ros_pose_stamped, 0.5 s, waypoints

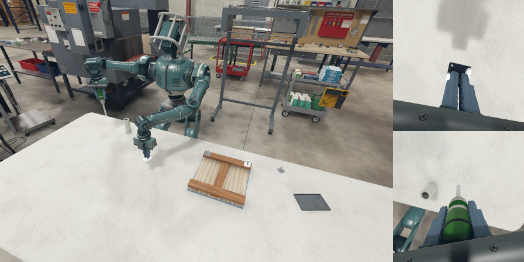R 400 -340 1058, 0 0 -100, 50 -87 0, 31. L 610 107 885, 0 0 -100, 0 100 0, 4. Base. Camera 1263 602 1595, -78 -26 -56, -34 94 4
right_pose: {position: {x: 0.3999, y: -0.3398, z: 1.0576}, orientation: {x: -0.966, y: -0.259, z: 0.002, w: 0.001}}
right_gripper: {position: 0.0309}
left_pose: {position: {x: 0.6099, y: 0.1071, z: 0.8848}, orientation: {x: -0.002, y: -1.000, z: -0.001, w: 0.002}}
left_gripper: {position: 0.0045}
base: {forward: 0.0000, left: 0.0000, turn_left: 0.000}

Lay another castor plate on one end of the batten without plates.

right_pose: {position: {x: 0.3999, y: -0.3394, z: 1.0586}, orientation: {x: -0.966, y: -0.259, z: 0.002, w: 0.000}}
right_gripper: {position: 0.0000}
left_pose: {position: {x: 0.6098, y: 0.1073, z: 0.8850}, orientation: {x: -0.002, y: -1.000, z: -0.001, w: 0.002}}
left_gripper: {position: 0.0005}
base: {forward: 0.0001, left: 0.0859, turn_left: 0.000}
